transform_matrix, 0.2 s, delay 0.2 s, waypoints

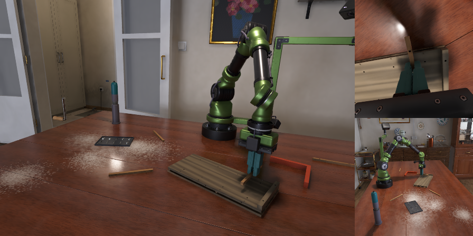R 407 160 51, 1 0 -100, 37 93 1, 6. Camera 1030 119 371, -91 -30 -27, -32 95 3
matrix: -0.927 0.374 0.009 0.407 0.374 0.927 0.003 0.160 -0.007 0.006 -1.000 0.051; gripper: 0.006

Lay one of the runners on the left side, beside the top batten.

matrix: -0.929 0.369 0.009 0.435 0.369 0.929 0.005 0.165 -0.006 0.008 -1.000 0.053; gripper: 0.004
